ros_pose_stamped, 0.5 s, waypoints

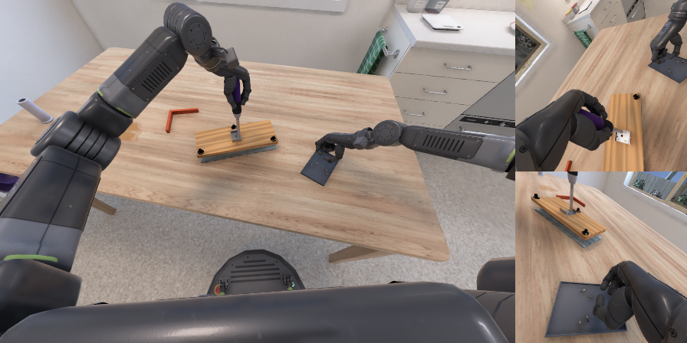R 482 -270 34, -13 28 -95, 87 49 2, 2, tips 17 35 106, 18 59 107, 6 43 74, -10 40 66, -22 39 60. L 582 26 212, -7 3 -100, -70 72 7, 19, tips 16 -30 123, 23 -61 124, 6 -67 124, -11 -43 56, -22 -42 51. Base. Head -3 53. Camera 109 -6 556, 53 -3 -85, -6 -100 0
right_pose: {position: {x: 0.4825, y: -0.2699, z: 0.0344}, orientation: {x: -0.499, y: -0.852, z: -0.089, w: 0.130}}
right_gripper: {position: 0.0016}
right_thumb: {thumb_x: 0.0175, thumb_y: 0.0345, thumb_z: 0.1064}
right_index: {index_x: 0.0183, index_y: 0.0590, index_z: 0.1074}
right_middle: {middle_x: 0.0061, middle_y: 0.0433, middle_z: 0.0743}
right_ring: {ring_x: -0.0096, ring_y: 0.0404, ring_z: 0.0663}
right_little: {little_x: -0.0216, little_y: 0.0394, little_z: 0.0599}
left_pose: {position: {x: 0.5815, y: 0.0260, z: 0.2124}, orientation: {x: 0.376, y: -0.926, z: -0.029, w: 0.025}}
left_gripper: {position: 0.0194}
left_thumb: {thumb_x: 0.0160, thumb_y: -0.0295, thumb_z: 0.1232}
left_index: {index_x: 0.0232, index_y: -0.0608, index_z: 0.1237}
left_middle: {middle_x: 0.0064, middle_y: -0.0670, middle_z: 0.1238}
left_ring: {ring_x: -0.0106, ring_y: -0.0435, ring_z: 0.0565}
left_little: {little_x: -0.0215, little_y: -0.0416, little_z: 0.0506}
base: {forward: 0.0000, left: 0.0000, turn_left: 0.000}
head: {pan: -0.059, tilt: 0.922}

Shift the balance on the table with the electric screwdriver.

right_pose: {position: {x: 0.4824, y: -0.2701, z: 0.0343}, orientation: {x: -0.500, y: -0.852, z: -0.089, w: 0.130}}
right_gripper: {position: 0.0012}
right_thumb: {thumb_x: 0.0175, thumb_y: 0.0346, thumb_z: 0.1064}
right_index: {index_x: 0.0181, index_y: 0.0591, index_z: 0.1073}
right_middle: {middle_x: 0.0061, middle_y: 0.0432, middle_z: 0.0743}
right_ring: {ring_x: -0.0097, ring_y: 0.0402, ring_z: 0.0657}
right_little: {little_x: -0.0215, little_y: 0.0394, little_z: 0.0595}
left_pose: {position: {x: 0.5815, y: 0.0259, z: 0.2134}, orientation: {x: 0.376, y: -0.926, z: -0.029, w: 0.024}}
left_gripper: {position: 0.0047}
left_thumb: {thumb_x: 0.0120, thumb_y: -0.0485, thumb_z: 0.1172}
left_index: {index_x: 0.0230, index_y: -0.0597, index_z: 0.1235}
left_middle: {middle_x: 0.0057, middle_y: -0.0537, middle_z: 0.1182}
left_ring: {ring_x: -0.0103, ring_y: -0.0435, ring_z: 0.0559}
left_little: {little_x: -0.0212, little_y: -0.0416, little_z: 0.0507}
